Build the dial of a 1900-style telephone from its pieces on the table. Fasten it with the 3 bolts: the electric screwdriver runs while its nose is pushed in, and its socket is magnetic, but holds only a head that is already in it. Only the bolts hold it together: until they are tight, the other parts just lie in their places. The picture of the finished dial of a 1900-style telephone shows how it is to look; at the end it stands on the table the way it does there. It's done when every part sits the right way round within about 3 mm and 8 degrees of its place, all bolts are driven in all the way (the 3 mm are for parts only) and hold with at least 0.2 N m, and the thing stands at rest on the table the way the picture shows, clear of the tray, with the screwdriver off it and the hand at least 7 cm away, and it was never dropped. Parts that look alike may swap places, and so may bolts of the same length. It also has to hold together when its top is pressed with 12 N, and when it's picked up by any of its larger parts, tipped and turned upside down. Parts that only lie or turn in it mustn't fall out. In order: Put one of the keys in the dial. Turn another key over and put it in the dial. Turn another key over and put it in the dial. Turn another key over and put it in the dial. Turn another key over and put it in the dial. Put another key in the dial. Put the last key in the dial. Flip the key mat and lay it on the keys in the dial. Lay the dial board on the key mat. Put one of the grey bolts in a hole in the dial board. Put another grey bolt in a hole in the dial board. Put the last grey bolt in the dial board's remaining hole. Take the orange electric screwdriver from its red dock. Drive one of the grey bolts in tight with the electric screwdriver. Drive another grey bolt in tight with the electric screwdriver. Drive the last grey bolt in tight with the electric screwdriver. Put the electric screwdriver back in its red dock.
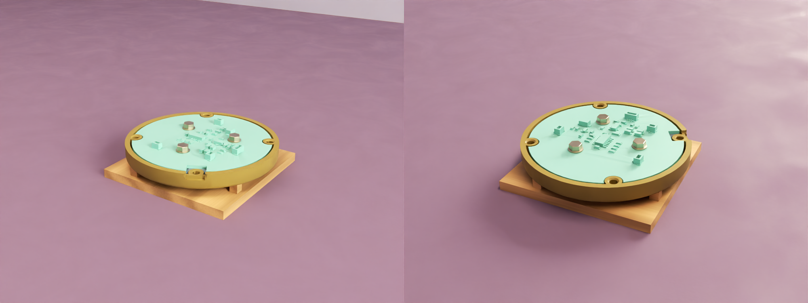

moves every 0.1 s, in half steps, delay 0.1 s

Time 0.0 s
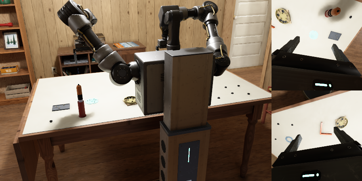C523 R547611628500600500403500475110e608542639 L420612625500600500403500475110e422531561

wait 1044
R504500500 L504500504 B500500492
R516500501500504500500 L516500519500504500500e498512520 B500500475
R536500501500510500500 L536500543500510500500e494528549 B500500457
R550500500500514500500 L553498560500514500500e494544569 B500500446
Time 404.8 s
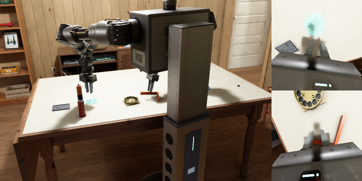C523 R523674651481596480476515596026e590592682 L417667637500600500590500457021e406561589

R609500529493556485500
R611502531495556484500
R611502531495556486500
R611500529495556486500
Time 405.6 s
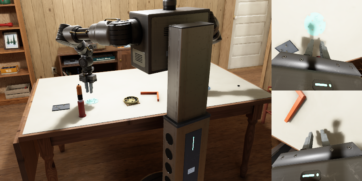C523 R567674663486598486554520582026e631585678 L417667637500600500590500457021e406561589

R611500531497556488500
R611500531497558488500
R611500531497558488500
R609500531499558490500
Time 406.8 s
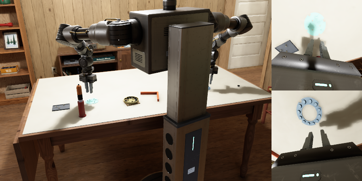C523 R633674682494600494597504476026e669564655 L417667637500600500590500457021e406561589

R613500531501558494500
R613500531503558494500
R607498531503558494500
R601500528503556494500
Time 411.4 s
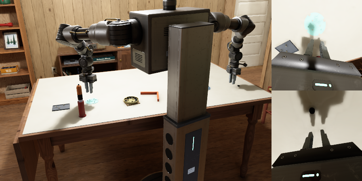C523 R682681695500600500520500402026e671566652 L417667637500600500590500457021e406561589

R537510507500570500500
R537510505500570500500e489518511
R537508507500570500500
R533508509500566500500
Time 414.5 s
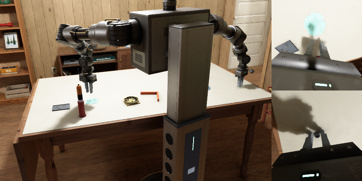C523 R698687697500600500426499433026e662582657 L417667637500600500590500457021e406561589

hold
R498500500
R498500500502498500493
hold
R500500498500500500500
R500500500500500500493
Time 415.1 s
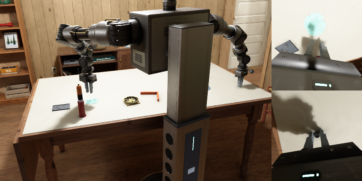C523 R698688697500600500426500433019e663581656 L417667637500600500590500457021e406561589

hold
R500500500500500500500
hold
R500500500500500500493
R500500500500500500504
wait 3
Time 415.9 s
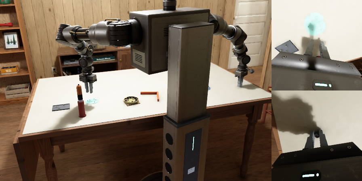C523 R698688697500600500426500433018e663581656 L417667637500600500590500457021e406561589

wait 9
R500492500
R500476500
R492456499
R475442492
R451440486500498500500
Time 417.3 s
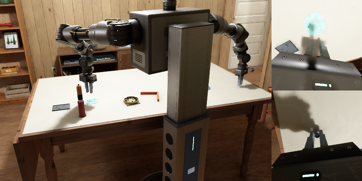C523 R697683698500600500426500433018e666576655 L417667637500600500590500457021e406561589

R422454478
R399474472498496502500
R389490471498496502500
R387498471500496502500
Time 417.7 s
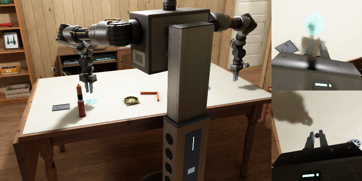C523 R684674694501600500427500432018e673561650 L417667637500600500590500457021e406561589

R385500469500496502500
R387500467500496500500
R389500469500496500500
R387502469498494500500
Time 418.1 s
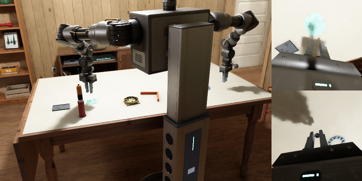C523 R661674688500600500429501430018e674558649 L417667637500600500590500457021e406561589

R387502469
R387500471500496502500
R391500471500496502500
R387500471e469538533
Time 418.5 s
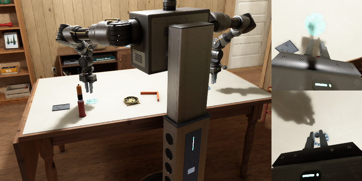C523 R639674682500600500431500428018e672562651 L417667637500600500590500457021e406561589

R389502471498496500500
R387502473500496500500
R389502471500496500500
R387500471500496500500
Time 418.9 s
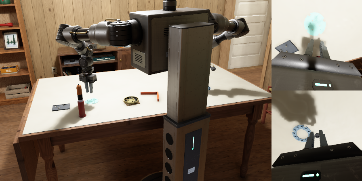C523 R617674677500600500433500426018e665571658 L417667637500600500590500457021e406561589

R387500471500496500500
R387500469498496500500
R387498471500496500500e400540555
R385498471500496500500e387520564
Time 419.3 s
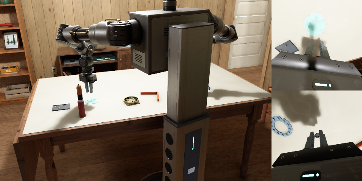C523 R595674671500600500435500424018e651582667 L417667637500600500590500457021e406561589

R387498471500494498500e377504564
R389500469e369496561
R389498469500496500500e362486556
R391500471500496500500e359480546
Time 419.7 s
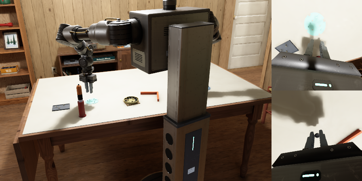C523 R572674665500600500437500422018e627585680 L417667637500600500590500457021e406561589

R389500471498496500500e356480534
R389500471498496500500e357482520
R389500469500496500500
R389498469500496500500
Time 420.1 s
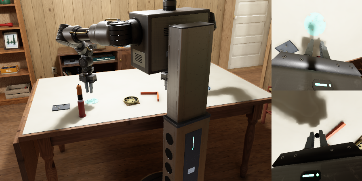C523 R550674660500600500439500421018e598581687 L417667637500600500590500457021e406561589

R391498469500496500500e382506484
R391498469500496502500e378486480
R391498471500496502500
R389498471500496500500e389490465
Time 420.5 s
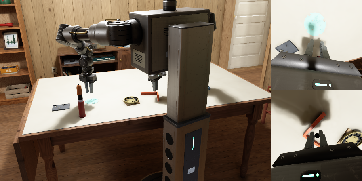C523 R528674654500600500441500419018e574581685 L417667637500600500590500457021e406561589

R387498469500496500500
R389498469500496502500
R391500469500496502500
R395502473502496502500
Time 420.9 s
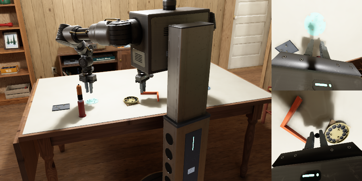C523 R506674648501600500444500417018e553580677 L417667637500600500590500457021e406561589

R403504474502496500500e415496441
R416512479500496500500
R434520483
R459528489500498502500
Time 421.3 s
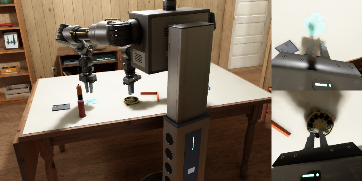C523 R486675643501600500446500416018e536580665 L417667637500600500590500457021e406561589

R481530494
R496524498
R500512500
hold
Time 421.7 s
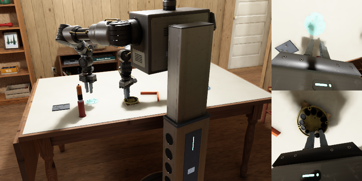C523 R481681641500600500447500415018e531584659 L417667637500600500590500457021e406561589

hold
hold
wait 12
R500504498
R502508498
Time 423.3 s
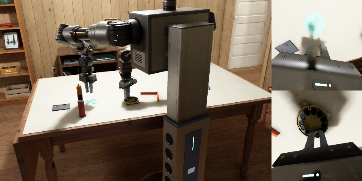C523 R481681641500600500447500415018e532584659 L417667637500600500590500457021e406561589

R502510498502500498500
R502510498
R500508498
R500506500
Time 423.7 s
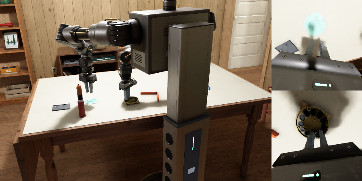C523 R481683641501600501447501415018e531585658 L417667637500600500590500457021e406561589

hold
R500502502
R500502502
R500504502
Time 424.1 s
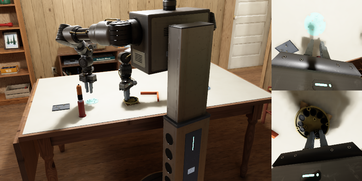C523 R481684641501600501447501415018e531586658 L417667637500600500590500457021e406561589

hold
R502502500
R502502500
hold
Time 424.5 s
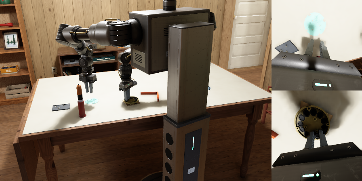C523 R481684641501600501447501415018e531586657 L417667637500600500590500457021e406561589

hold
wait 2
R500500500500500500515
R500500500500500500504
hold
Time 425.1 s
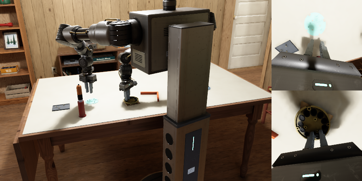C523 R481685641501600501447501415028e531586657 L417667637500600500590500457021e406561589

hold
hold
hold
hold
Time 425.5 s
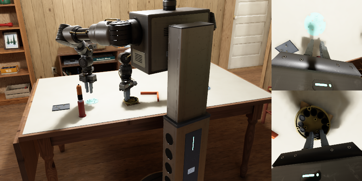C523 R481685641501600501447501415022e531586657 L417667637500600500590500457021e406561589

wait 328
R500494500
R500482500
R504466502500498500540
R512452503500494500540
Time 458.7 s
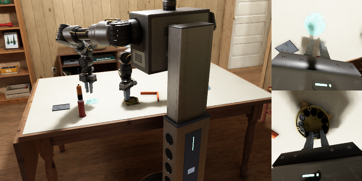C523 R481683641501600501447501415022e531585658 L417667637500600500590500457021e406561589

R529450510500482500540
R562466521500464500540
R589486533498446500540
R605498537498438498534
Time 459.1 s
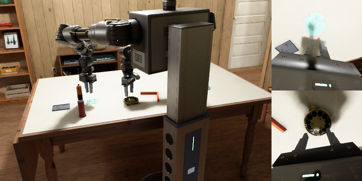C523 R487675643500600501458501409069e536580666 L417667637500600500590500457021e406561589

R605500537498438498500
R603498538500438500500
R601498536500438500500e585474551
R603500538500438498500
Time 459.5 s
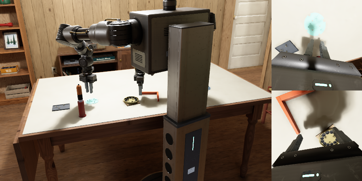C523 R508674651500600501499501400103e553577678 L417667637500600500590500457021e406561589

R604502540500438498500
R606504539498436498500
R606502539498436500500e597476530
R603500538500438500500
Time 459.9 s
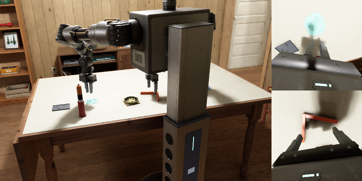C523 R528674658500600501542500409103e571572686 L417667637500600500590500457021e406561589

R603498538500438500500
R603498538500438500500
R602500540500438500500e619494504
R604500540500436500500
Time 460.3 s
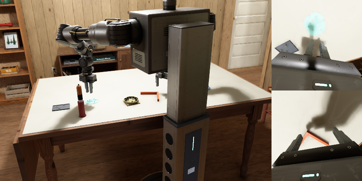C523 R549674666500600500576500435103e591568690 L417667637500600500590500457021e406561589

R604500540500436498500e623500488
R604500540500436498500
R603500538500436500500
R603498538500436500500
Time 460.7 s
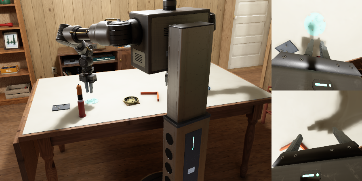C523 R569674674500600500596500473103e615567688 L417667637500600500590500457021e406561589

R603498538500438500500e609492461
R603498538500438500500
R605500535500436500500
R603500538500436500500e584488453
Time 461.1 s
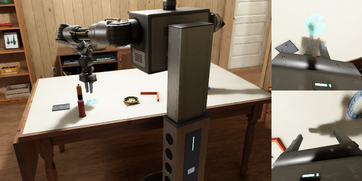C523 R590674681500600500599500516103e637564681 L417667637500600500590500457021e406561589

R604500540500436500500
R602500540500438500500
R599504538502440500500
R589508533502444500500
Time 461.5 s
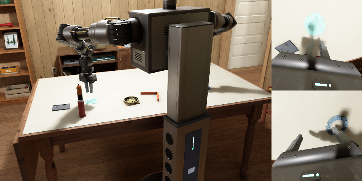C523 R611674689500600499583501556103e652562672 L417667637500600500590500457021e406561589

R579514528500452500500e530504475
R558524519500464500500
R537532513500476500500
R517532507
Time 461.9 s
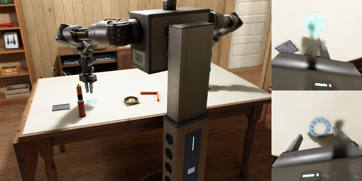C523 R626677694500600499560501580103e658562667 L417667637500600500590500457021e406561589

R504526504
R498514500
hold
hold
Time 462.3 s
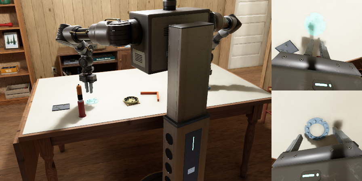C523 R628682695500600499556501583103e656564668 L417667637500600500590500457021e406561589

hold
hold
hold
hold
hold
hold
R500500500
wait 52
R500506500
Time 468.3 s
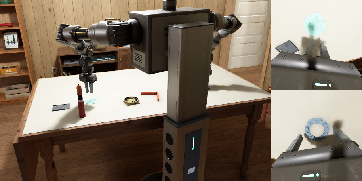C523 R628682695500600499556501583103e656564668 L417667637500600500590500457021e406561589

R502516500
R502524500
R502526500
R500522500
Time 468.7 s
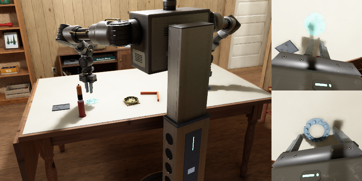C523 R629686695500600499556501583103e655566669 L417667637500600500590500457021e406561589

R500516498
R500508498
hold
R500500500
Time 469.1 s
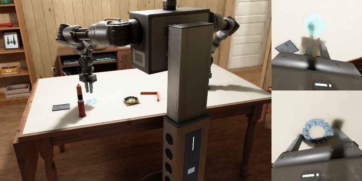C523 R629688695500600499556501583103e654568670 L417667637500600500590500457021e406561589

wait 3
R500500500500500500494
hold
hold
R500500500500500500494
hold
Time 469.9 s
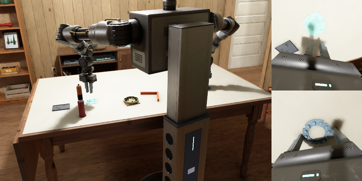C523 R629689695500600500556501583097e654568670 L417667637500600500590500457021e406561589

R500500500500500500494
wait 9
L500500500500500500506
R500490500 L510498503502498496500
R500474500 L527494506505494490500
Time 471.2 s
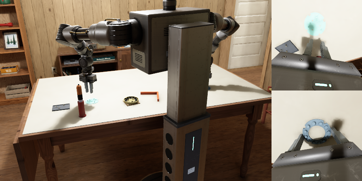C523 R629688695500600500556500583093e654568670 L417667637500600500590500457027e406561589

R490452497498500502500 L553490512508488481497
R477436492495500508500 L576486516514484473500
R448434482488502519500 L596482522517480464500
R417442473481502532500 L608480525519476458500
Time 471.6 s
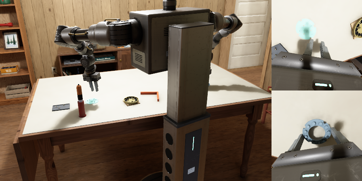C523 R624677694494600496556507583093e659562667 L432665640517598509593487466024e403563584

R391456467475502540500 L619478528518476452500
R381470464474502546500 L621476528516476451500
R378478462472502549500 L619474528514476451500e496546472
R378478460472502549500 L621472528512478449500
